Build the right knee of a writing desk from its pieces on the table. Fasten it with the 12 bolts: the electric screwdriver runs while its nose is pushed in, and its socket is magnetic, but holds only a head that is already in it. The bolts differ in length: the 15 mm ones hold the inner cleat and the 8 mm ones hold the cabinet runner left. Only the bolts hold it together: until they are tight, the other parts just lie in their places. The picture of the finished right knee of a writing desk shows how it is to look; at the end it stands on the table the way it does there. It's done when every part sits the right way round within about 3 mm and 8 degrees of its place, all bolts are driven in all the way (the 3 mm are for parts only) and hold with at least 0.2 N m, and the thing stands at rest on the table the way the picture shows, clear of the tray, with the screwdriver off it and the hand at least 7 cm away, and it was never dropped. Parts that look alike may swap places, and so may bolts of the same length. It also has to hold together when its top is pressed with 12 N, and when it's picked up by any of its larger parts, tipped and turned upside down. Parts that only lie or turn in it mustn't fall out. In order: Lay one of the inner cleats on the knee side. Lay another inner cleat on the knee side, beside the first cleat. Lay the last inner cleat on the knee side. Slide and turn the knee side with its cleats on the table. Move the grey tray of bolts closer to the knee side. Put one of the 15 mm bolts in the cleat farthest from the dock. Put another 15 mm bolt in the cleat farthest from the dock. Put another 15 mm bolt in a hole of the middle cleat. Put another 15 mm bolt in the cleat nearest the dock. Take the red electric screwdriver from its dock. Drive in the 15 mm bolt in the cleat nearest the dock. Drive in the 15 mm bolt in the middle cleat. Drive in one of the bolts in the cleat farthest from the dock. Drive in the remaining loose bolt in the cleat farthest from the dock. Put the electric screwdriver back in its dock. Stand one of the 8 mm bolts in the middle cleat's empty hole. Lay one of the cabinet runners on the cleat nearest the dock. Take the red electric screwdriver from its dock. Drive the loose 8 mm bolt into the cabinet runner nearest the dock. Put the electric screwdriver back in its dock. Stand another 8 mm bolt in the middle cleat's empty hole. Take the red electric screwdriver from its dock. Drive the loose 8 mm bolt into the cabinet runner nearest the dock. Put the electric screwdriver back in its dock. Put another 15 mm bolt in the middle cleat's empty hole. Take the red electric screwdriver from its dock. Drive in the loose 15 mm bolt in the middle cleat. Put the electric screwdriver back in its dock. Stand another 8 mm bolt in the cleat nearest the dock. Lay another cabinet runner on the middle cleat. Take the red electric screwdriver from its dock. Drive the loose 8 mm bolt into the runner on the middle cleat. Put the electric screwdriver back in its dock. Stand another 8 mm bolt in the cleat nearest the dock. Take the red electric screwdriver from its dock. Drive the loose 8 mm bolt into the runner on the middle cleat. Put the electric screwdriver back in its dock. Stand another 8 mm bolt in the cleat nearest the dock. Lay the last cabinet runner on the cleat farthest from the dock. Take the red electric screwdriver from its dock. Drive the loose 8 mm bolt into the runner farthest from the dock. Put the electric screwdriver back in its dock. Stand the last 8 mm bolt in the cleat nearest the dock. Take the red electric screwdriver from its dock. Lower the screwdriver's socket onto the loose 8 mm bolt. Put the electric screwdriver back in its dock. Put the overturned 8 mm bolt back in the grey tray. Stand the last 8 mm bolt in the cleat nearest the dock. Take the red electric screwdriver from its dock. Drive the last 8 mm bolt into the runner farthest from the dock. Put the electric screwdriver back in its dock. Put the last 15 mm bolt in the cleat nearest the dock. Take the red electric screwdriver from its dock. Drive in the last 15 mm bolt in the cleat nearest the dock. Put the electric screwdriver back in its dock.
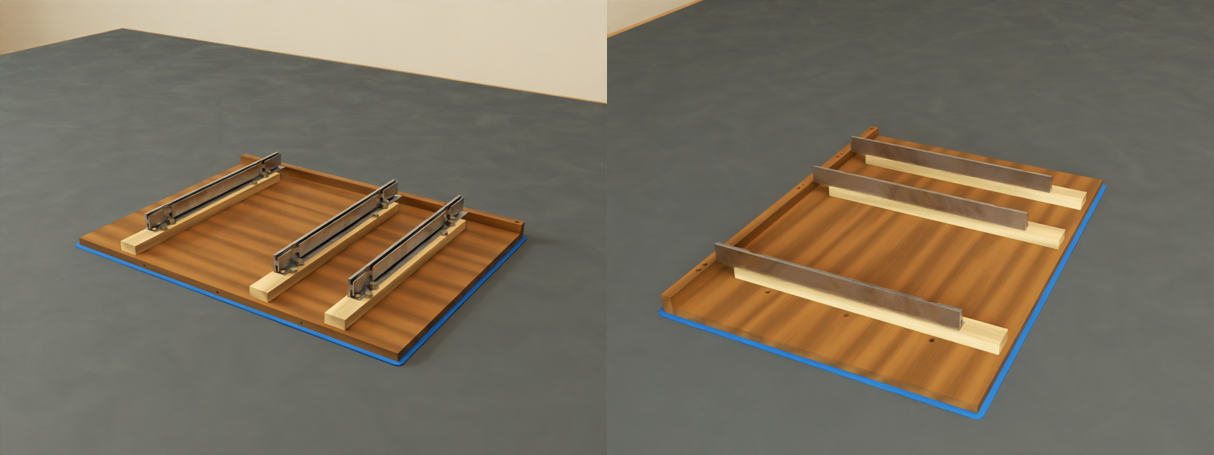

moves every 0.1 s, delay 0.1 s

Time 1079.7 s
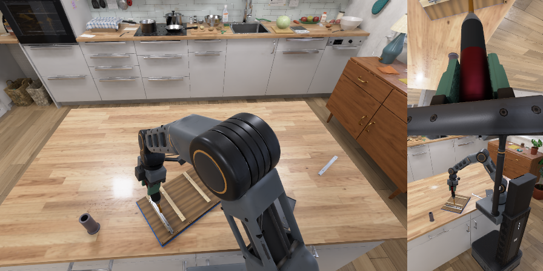C543 R452646343481597484559498420034e511552297

R455486493499511497500
R455487495499512497500
R455486496499513497500
R456486496500514497500
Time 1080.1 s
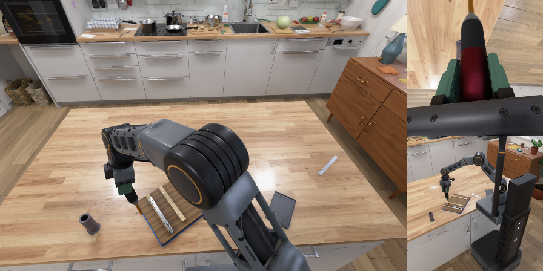C543 R435641340484598485547494412034e501557297

R456488495501515498500
R455489493502515500500
R455488492502514501500
R455487492502513502500
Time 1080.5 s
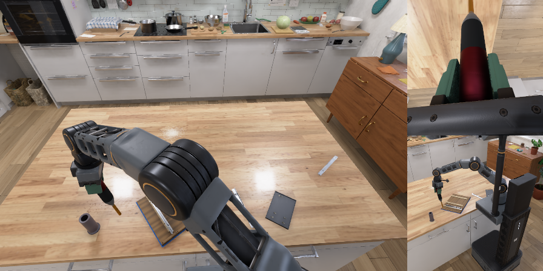C543 R415636338484598489527494404034e491565297

R454487493503512504500
R454489494503510506500
R458495495503507507500
R469502498502504505500
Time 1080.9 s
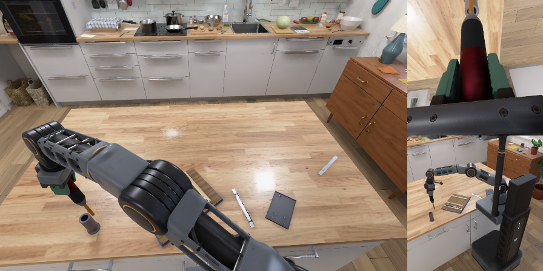C543 R393631334477597497508499400034e480577296

R485509499501502503500
R496510500
R500504500
hold
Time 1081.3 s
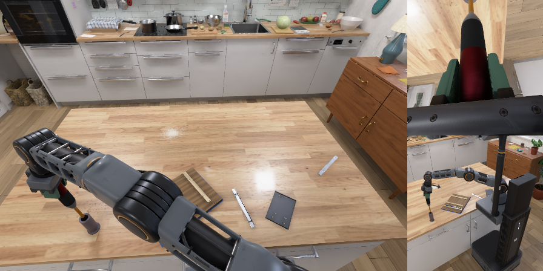C543 R387635334473596499505500400034e475586296

hold
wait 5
R501499500
hold
hold
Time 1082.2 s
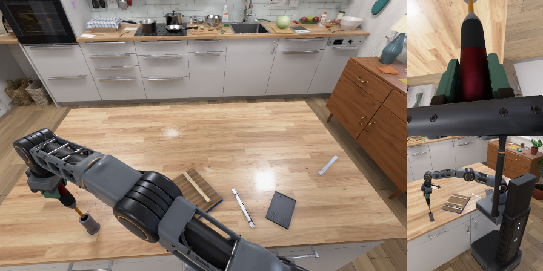C543 R387635334474596499505500400034e475586296

hold
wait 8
R501502500
R500509501
R500516501
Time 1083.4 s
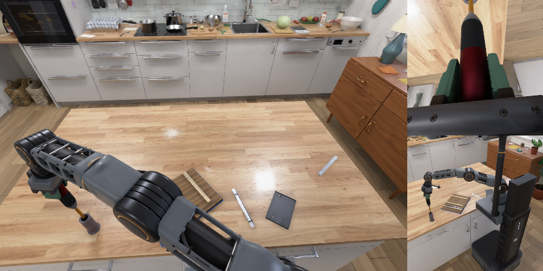C543 R387635334474596499505500400034e476586296

R500521500
R501525500
R501529500
R501529501
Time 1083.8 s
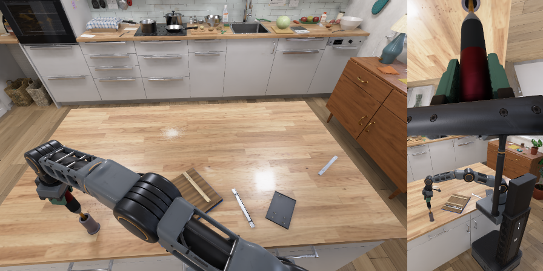C543 R387647334474596499505500400034e475588296

R500524500
R500517499
R500513498
R501511498
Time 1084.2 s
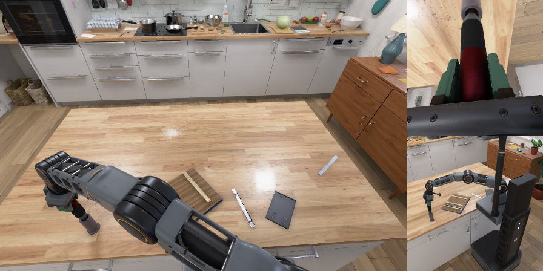C543 R386657334473596499505501400034e474591297

R500508499
R500505500
hold
hold
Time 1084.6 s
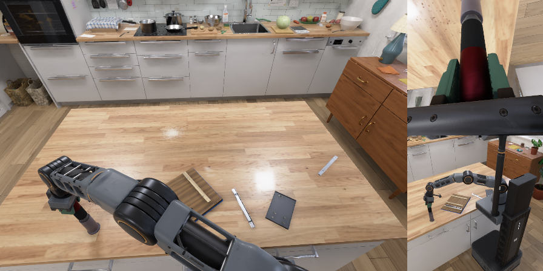C543 R386660334473596500505501400034e473593297

hold
hold
R501500499500500500521
R500501499
R500501500
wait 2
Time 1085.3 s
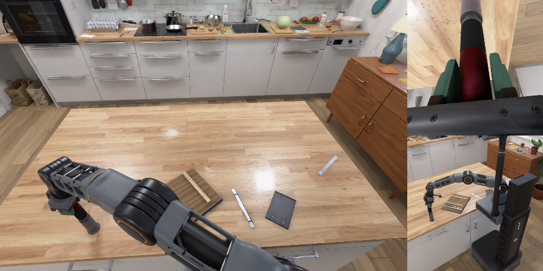C543 R386660334473596500505501400039e473593297

R501500500
hold
hold
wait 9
R500494500
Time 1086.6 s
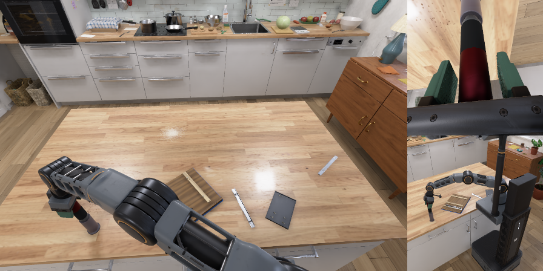C543 R386661334474596500505501400055e473593297

R499486500
R499476499
R501467498500499500460
R505464499499498500460
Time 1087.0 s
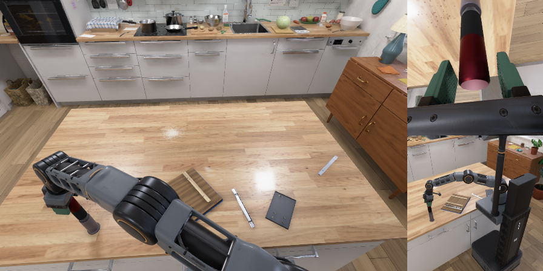C543 R386653334473596499505501400055e474591297

R511468500498496500460
R523481502497493500500
R538496504496490501462
R547506505494488501500
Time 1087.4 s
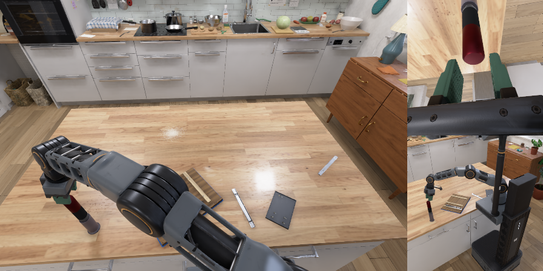C543 R393642334473596494514498401034e478581296

R548509504494487501500
R547510503494485501500
R548511503493484501500
R549510504492483501500
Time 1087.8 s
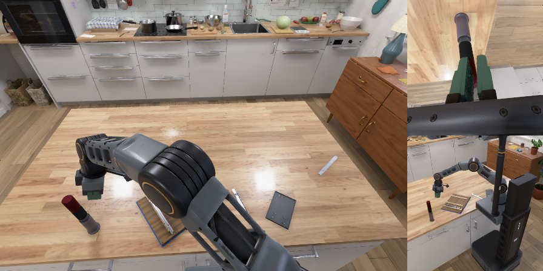C543 R414646336474594480534490407009e489568299

R550510505492482501500
R550510504492481501500
R550512503491480501500
R551513503491479501500
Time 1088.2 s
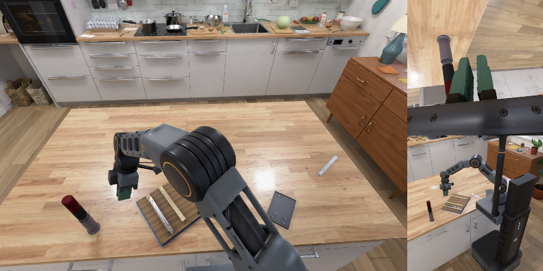C543 R436650337479590463558481421009e498564303

R552513503491478501500
R554512503491478502500
R553512503490478502500
R552513503490477501500
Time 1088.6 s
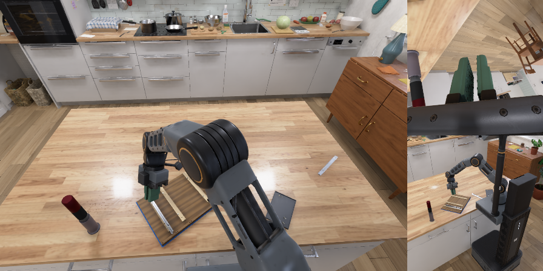C543 R458656338490584446580475446009e504564309

R550514503491477501500
R550515503491477501500
R552514504490477501500
R551514506490477501500
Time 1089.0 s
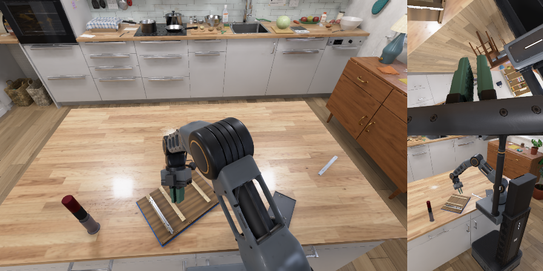C543 R480662340508575435594472480009e508568316

R550515507490477501500
R550516507491477501500
R551517506491477501500
R551518505491478501500
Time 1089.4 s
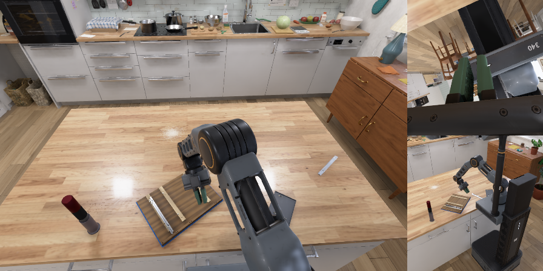C543 R502668342529566431595475516009e512573322

R551519505492479501500
R550519507492479501500
R548518508492479501500
R548519507492480501500
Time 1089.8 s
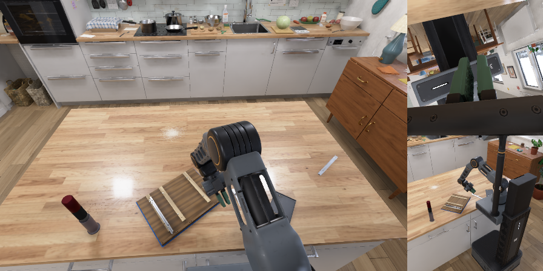C543 R524676344548558435586482547009e516579328

R550519506493481501500
R550519507493482501500
R547519507494483501500
R545520509494484501500
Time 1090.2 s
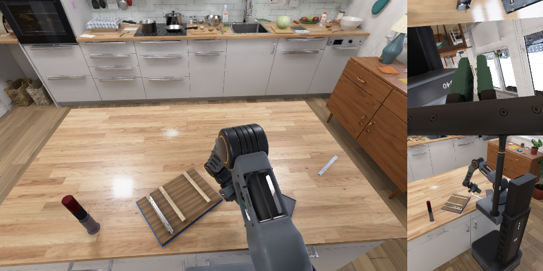C543 R545684347563553443571491570009e522584332

R546520510495485501500
R547521510495486501500
R545521508496488501500
R536517506498491500500
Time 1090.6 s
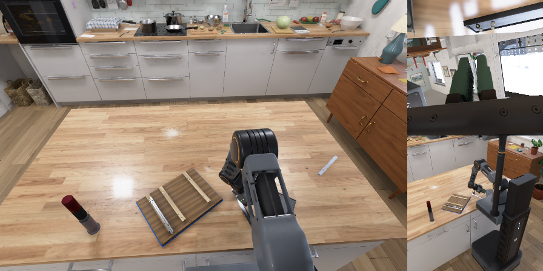C543 R565692350573550453555499583009e531590337

R525511504499495500500
R513506503
R505503502
hold
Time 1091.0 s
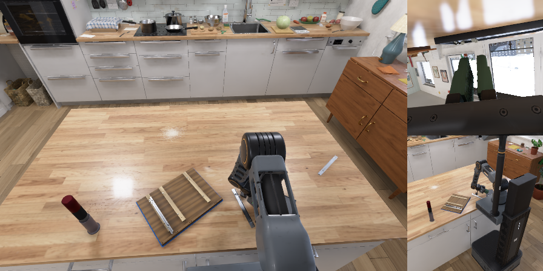C543 R574697351575549456550501587009e537595338

hold
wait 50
R502500499
R509501495500499500500
R517502490500498500500
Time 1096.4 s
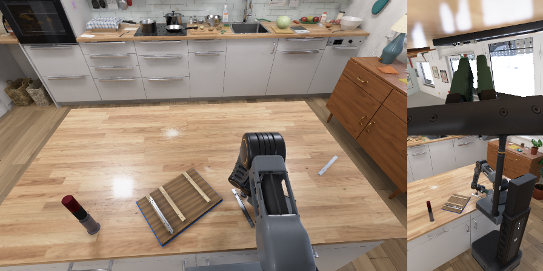C543 R575697351575549456550501587009e538595338

R524504487500498500500
R524506487501498500500
R519507490
R513507493500499500500
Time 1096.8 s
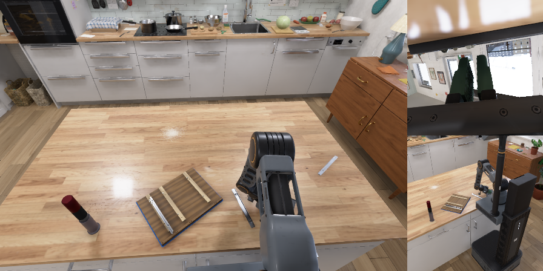C543 R584699346576550459547500588009e544594338

R506506497
R501505499
R499503500
hold
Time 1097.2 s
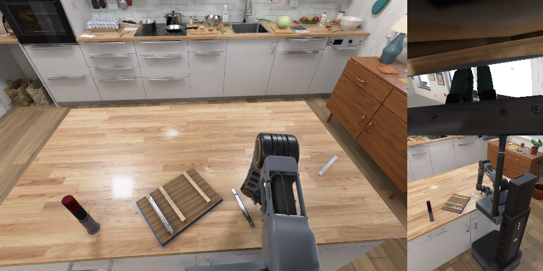C543 R587701344577550459547500588009e546596339

hold
hold
hold
R500500500500500500491
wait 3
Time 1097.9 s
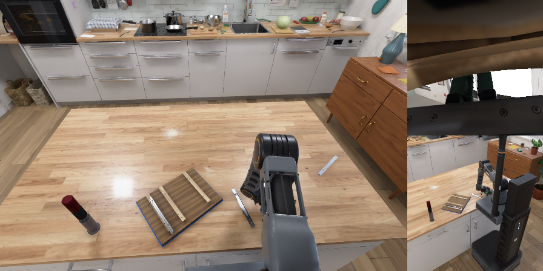C543 R587701344577550459547500588006e546596339

hold
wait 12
R500497500
R500489500
R497481501
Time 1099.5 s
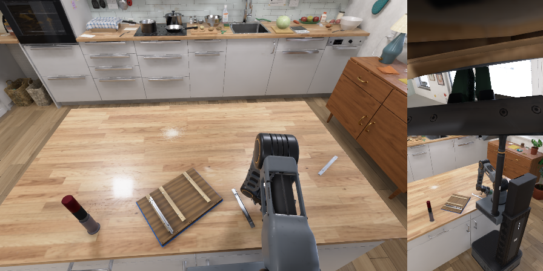C543 R587700344577550459547500588006e546596338

R488478500502500499500
R476480499504499499500
R461488498508499498500
R451496497513500498500
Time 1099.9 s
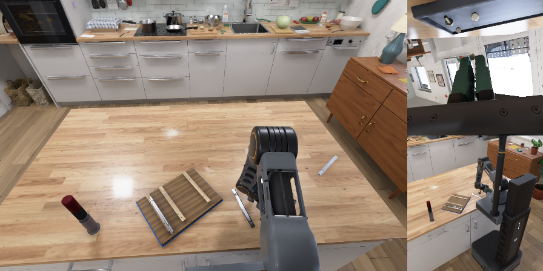C543 R579692344578551463546495589006e542587336

R448501495518502498500
R448502495521505499500
R448502494524508500500
R448501494527510501500
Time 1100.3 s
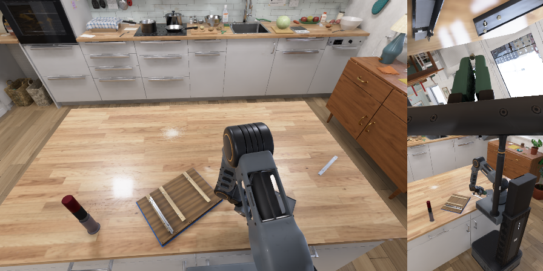C543 R557692342578557475549470582006e525583332

R449501495529513503500
R449500496529515505500
R451501496529517506500
R453501496528519507500
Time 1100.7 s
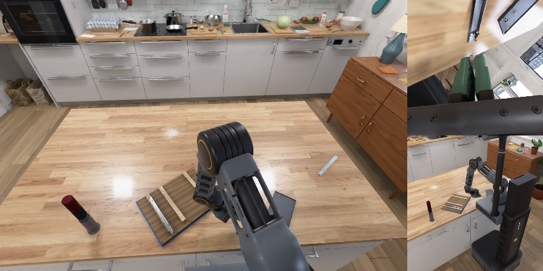C543 R534692340572568487564443551006e511578325

R454500498527521508500
R453499499525522510500
R451499499524522511500
R450500499523523512500
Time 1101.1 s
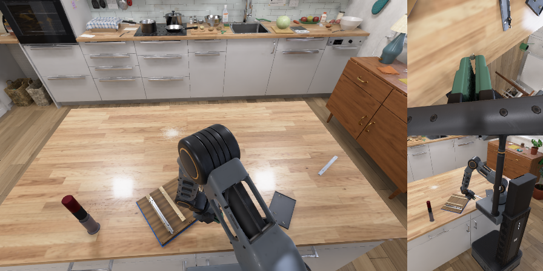C543 R514692339560580497580440505006e502573317

R450500499522524512500
R449500499521525513500
R447500498519525515500
R446500497516525516500
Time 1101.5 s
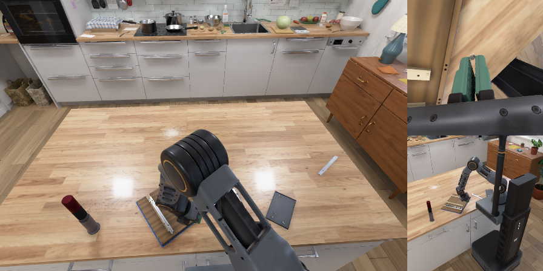C543 R495692338547588504583457464006e496571310

R445499497514523516500
R444498496512521515500
R448498495510517514500
R455498496507512512500
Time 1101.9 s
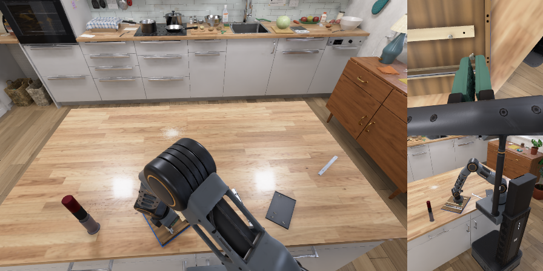C543 R469691336528595512569489428006e490571303

R467499497504507508500
R479501499502503504500
R491501500501501502500
hold
